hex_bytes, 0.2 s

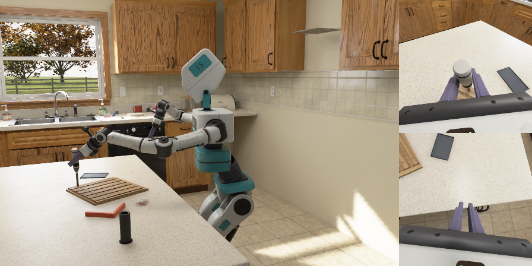R -338 424 2270, -41 91 -5, -12 0 99, 14. L -658 435 1787, -73 59 35, 26 -23 94, 32. Base. Camera 594, 0 16 99, 100 1 0

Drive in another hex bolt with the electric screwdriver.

800800800800800800E3D7FA7867B276E878774FFF800800800
